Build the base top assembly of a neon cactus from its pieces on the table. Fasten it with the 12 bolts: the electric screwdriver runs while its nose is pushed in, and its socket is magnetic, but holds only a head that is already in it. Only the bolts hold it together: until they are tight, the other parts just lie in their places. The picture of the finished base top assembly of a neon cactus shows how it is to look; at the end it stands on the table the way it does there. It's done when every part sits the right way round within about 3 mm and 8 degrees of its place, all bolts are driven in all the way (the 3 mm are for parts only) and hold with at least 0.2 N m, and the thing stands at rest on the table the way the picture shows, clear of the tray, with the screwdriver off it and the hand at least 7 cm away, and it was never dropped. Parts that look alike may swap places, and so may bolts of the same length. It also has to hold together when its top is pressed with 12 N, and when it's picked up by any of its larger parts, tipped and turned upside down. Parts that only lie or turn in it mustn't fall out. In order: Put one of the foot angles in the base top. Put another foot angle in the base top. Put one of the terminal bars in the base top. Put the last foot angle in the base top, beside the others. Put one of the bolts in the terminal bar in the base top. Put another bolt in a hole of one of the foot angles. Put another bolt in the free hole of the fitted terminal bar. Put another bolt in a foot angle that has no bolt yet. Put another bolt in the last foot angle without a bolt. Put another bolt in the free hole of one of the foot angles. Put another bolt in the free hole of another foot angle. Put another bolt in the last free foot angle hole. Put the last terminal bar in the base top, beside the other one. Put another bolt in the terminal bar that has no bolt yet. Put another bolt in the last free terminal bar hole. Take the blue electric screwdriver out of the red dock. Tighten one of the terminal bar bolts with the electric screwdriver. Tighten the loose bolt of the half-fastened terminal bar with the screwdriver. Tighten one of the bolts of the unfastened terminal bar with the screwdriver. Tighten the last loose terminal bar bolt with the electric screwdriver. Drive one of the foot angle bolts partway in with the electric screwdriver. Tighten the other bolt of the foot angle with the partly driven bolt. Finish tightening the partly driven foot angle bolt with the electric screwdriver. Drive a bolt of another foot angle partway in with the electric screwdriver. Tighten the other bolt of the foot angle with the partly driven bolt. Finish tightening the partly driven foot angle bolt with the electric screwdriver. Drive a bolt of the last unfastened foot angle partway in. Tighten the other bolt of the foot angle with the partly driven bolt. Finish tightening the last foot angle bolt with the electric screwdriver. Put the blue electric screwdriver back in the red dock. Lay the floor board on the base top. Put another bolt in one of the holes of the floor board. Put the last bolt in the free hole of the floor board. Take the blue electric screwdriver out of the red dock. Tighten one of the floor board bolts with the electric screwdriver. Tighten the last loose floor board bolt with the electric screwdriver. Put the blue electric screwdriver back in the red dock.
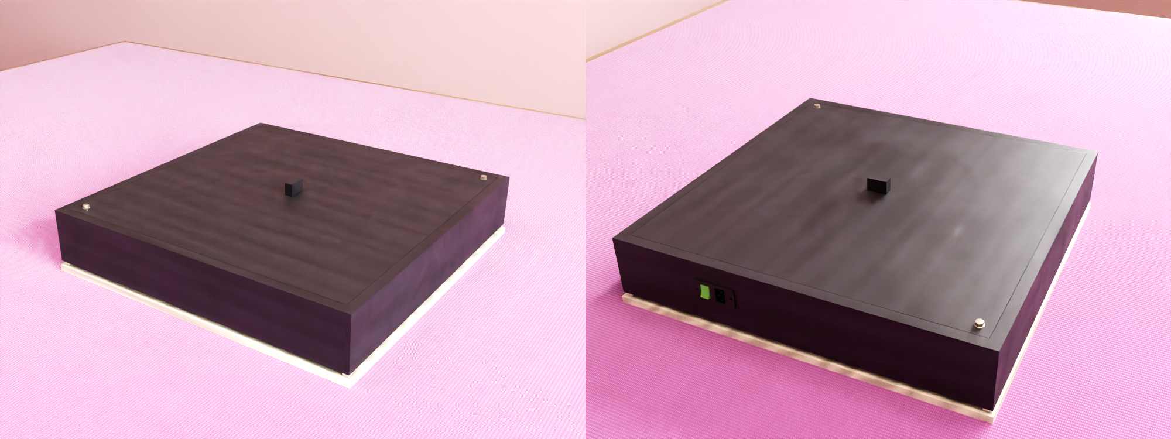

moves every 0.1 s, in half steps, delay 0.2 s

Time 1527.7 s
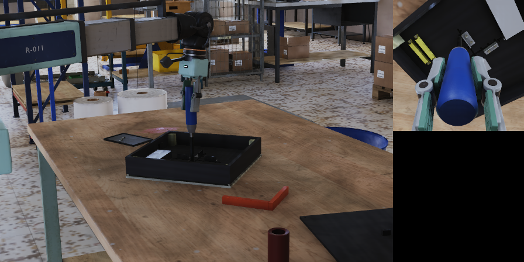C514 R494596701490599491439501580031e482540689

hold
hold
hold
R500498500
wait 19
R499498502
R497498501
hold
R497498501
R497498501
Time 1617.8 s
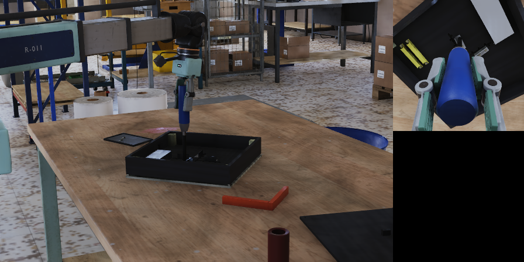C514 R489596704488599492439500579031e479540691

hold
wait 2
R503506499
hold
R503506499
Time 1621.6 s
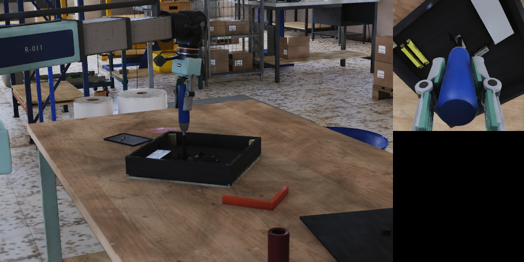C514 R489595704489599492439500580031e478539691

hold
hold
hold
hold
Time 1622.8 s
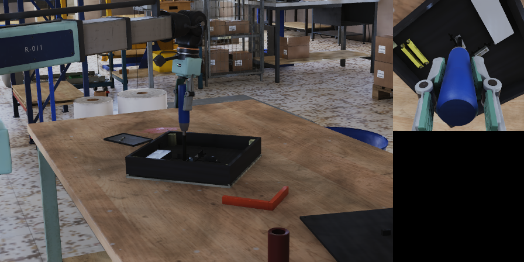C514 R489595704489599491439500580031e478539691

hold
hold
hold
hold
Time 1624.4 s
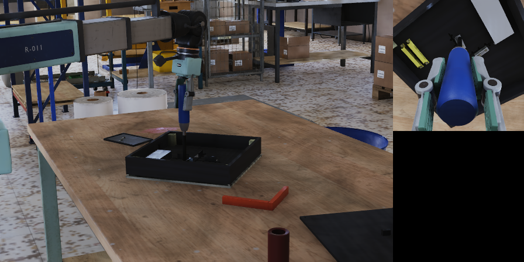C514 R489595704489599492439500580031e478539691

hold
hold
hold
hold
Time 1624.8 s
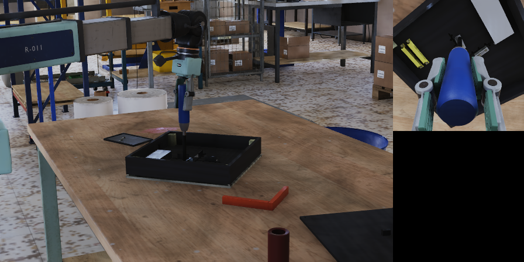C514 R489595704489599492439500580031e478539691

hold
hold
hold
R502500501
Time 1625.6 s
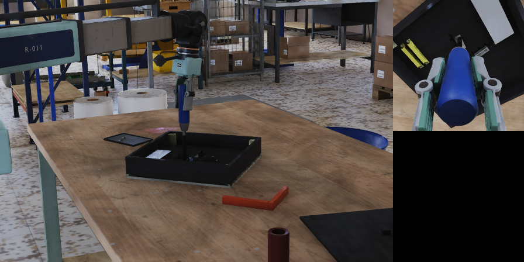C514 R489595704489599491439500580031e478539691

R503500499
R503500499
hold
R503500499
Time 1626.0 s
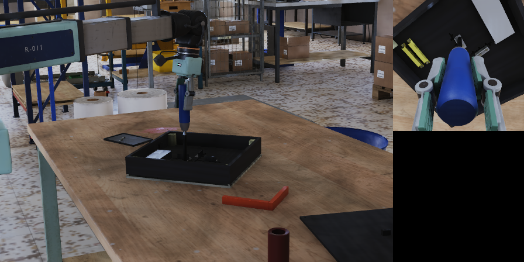C514 R489595704489599491439500580031e479539691

hold
R503500499
R503500499
R503498499
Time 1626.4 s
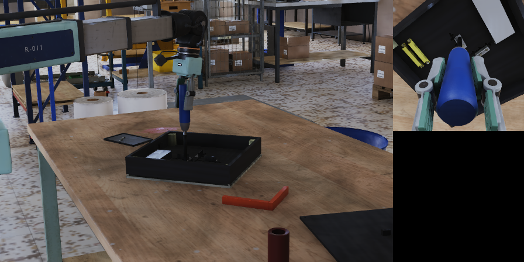C514 R489595704489599491439500580031e479539691

hold
R501500498
hold
hold
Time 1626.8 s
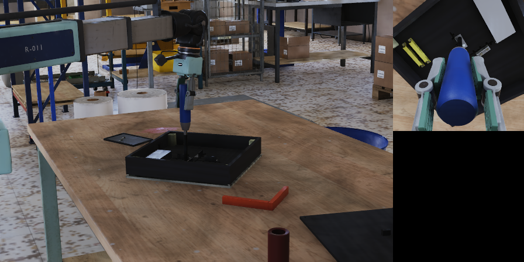C514 R490595704489599491439501580031e479539691

R500500500
hold
hold
hold
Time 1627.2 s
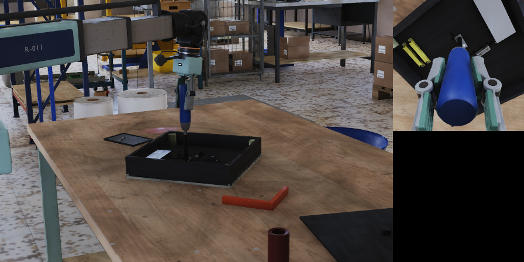C514 R489595703489599491439500580031e479539691

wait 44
R502498501
hold
R502500501
hold
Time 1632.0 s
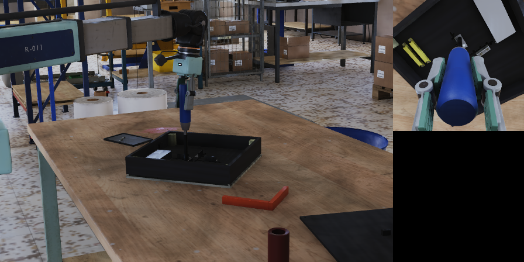C514 R490595704489599491439501580031e479539691

hold
R500498500
hold
hold
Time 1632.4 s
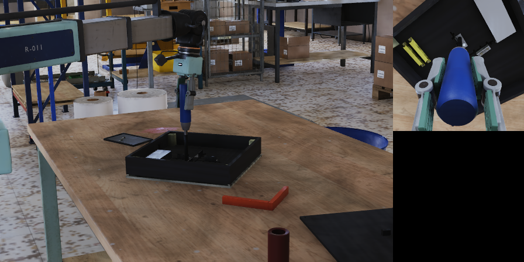C514 R490595704489599491439501580031e479539691

R500500500
hold
hold
hold
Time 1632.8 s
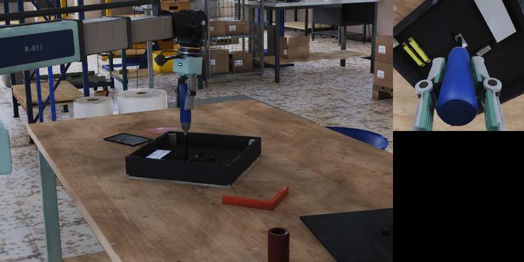C514 R490595704490599491439501580031e479539691

hold
hold
hold
hold
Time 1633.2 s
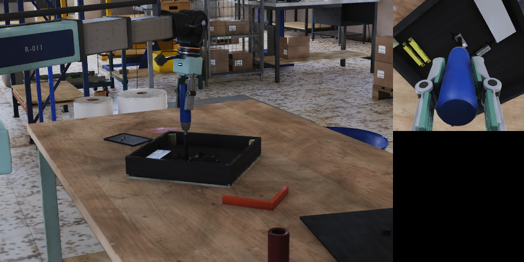C514 R490595704489599491439501580031e479539691

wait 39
R501500498
hold
R501498498
hold
R503500499
hold
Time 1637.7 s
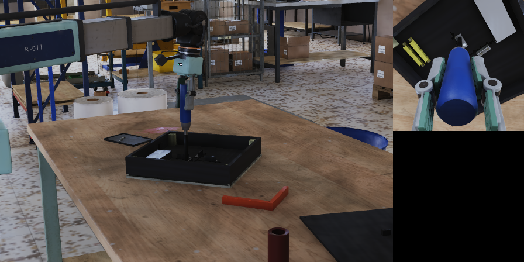C514 R490595703489599491439501580031e479539691

hold
hold
R500498500
hold
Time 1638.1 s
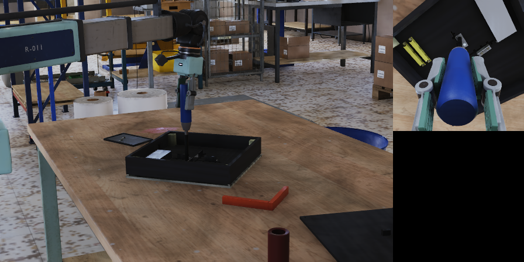C514 R490595703489599491439501580031e479539691

hold
hold
hold
hold
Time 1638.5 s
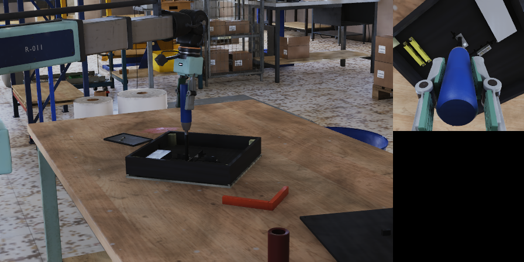C514 R490595703490599491439501580031e479539691

hold
hold
hold
hold
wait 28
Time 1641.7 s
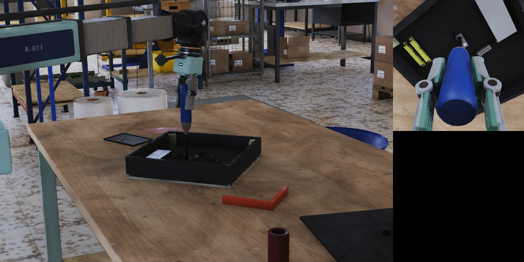C514 R490595703490599491439501580031e479539691

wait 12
R500496500
hold
R500494500
R497492501
hold
hold
hold
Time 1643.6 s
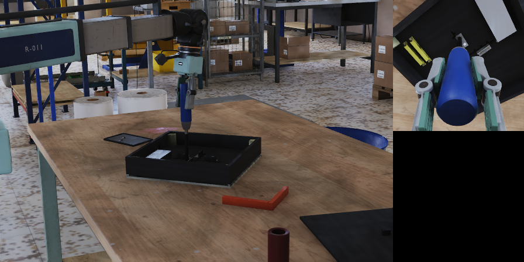C514 R490594703490599491439501580031e479538691

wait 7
R502498501
R502496505
R503496511
R504496514
R503498515
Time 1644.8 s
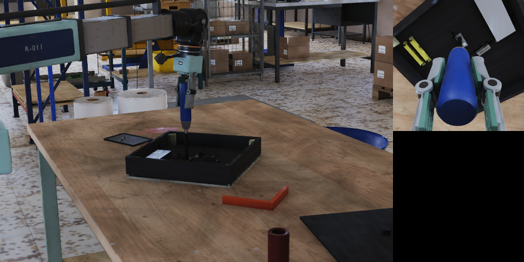C514 R490594704490599491439501580031e479538691

R503498511
hold
hold
hold
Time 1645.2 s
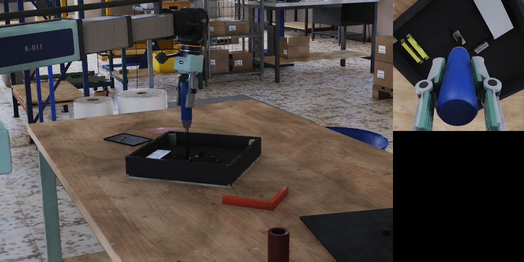C514 R490593706490599491439501580031e480538693

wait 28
R499498497
R497498494
R494500490
R494500487
R494500487
R496500491
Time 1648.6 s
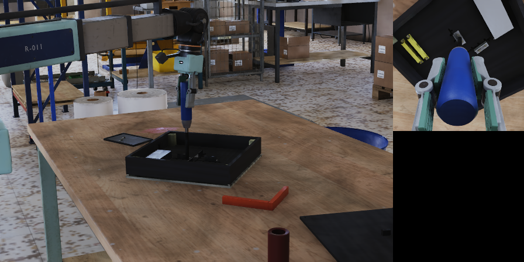C514 R490594705490599491439501580031e479538693

hold
R499500497
hold
hold
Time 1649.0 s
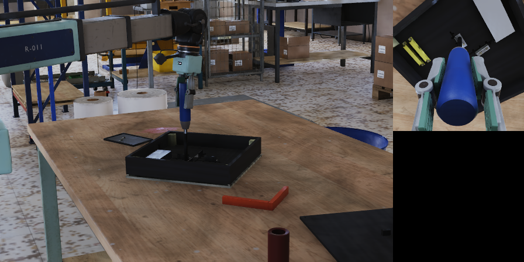C514 R489594704490599491439501580031e479538691

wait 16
R500500500
hold
R500502500
hold
R500502500
hold
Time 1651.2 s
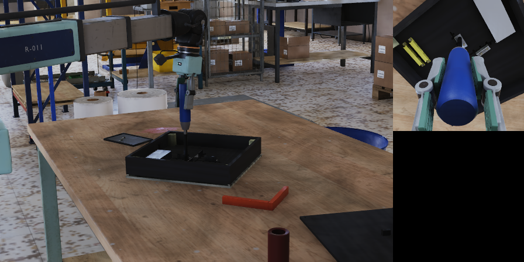C514 R489594704490599491439501580031e479539691

hold
hold
hold
hold
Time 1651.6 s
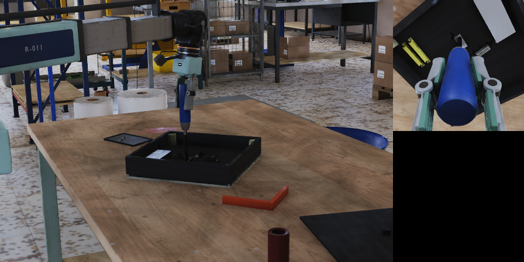C514 R489595704489599491439501580031e479539691

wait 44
R502498501
R503498499
hold
R502500497
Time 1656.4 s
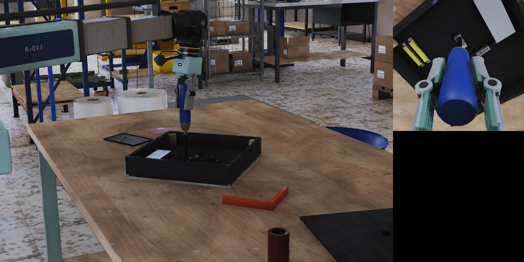C514 R489595704489599491439501580031e479539691

hold
R501500498
R503500499
hold
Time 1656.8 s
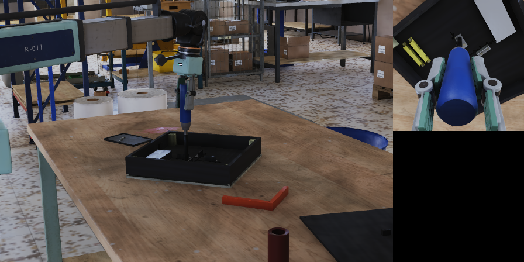C514 R490595703489599491439501580031e479539691

hold
R500498500
hold
hold
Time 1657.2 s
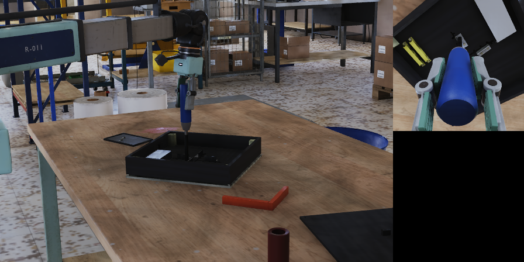C514 R490595703489599491439501580031e479539691

hold
hold
hold
hold
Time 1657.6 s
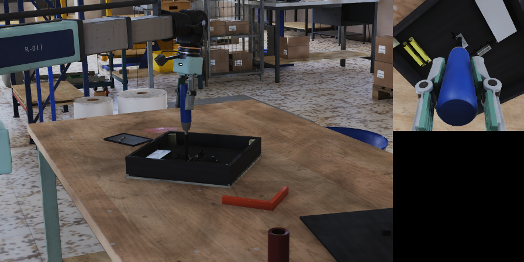C514 R490595703490599491439501580031e479539691

hold
hold
hold
hold
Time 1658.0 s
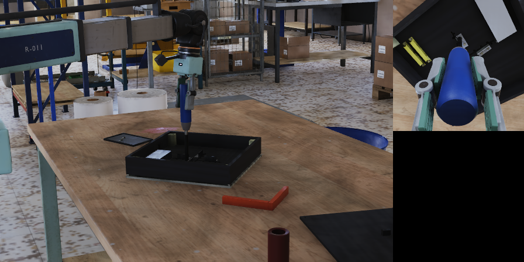C514 R490595703490599491439501580031e479539691

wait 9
R501500498
hold
hold
hold
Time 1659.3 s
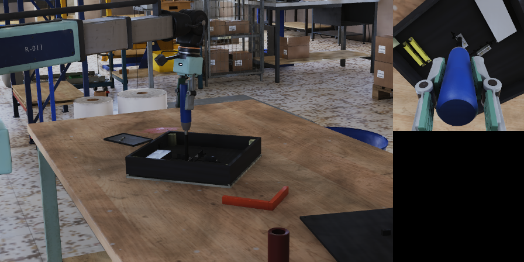C514 R490595703490599491439501580031e479539691

hold
hold
hold
hold
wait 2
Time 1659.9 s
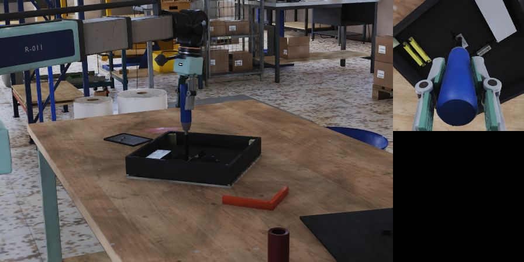C514 R490595703489599491439501580031e479539691

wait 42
R500498500
hold
R500496500
hold
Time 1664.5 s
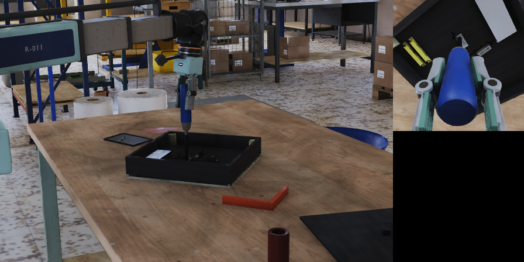C514 R490595703489599491439501580031e479539691

hold
hold
hold
hold
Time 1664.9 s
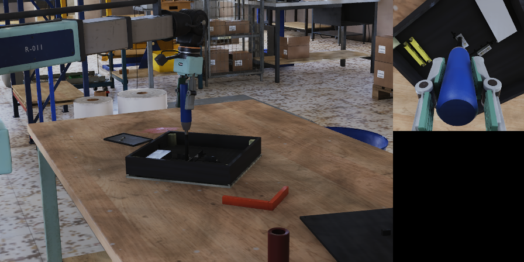C514 R490594703490599491439501580031e479539691

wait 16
R501498498
hold
hold
hold
hold
hold
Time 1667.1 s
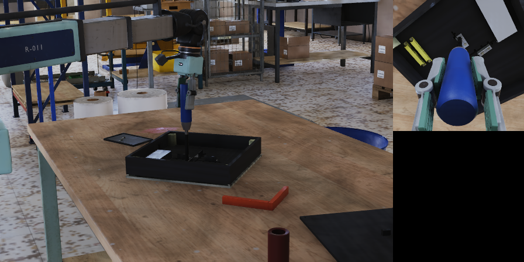C514 R490594703490599491439501580031e479539691

hold
hold
hold
hold
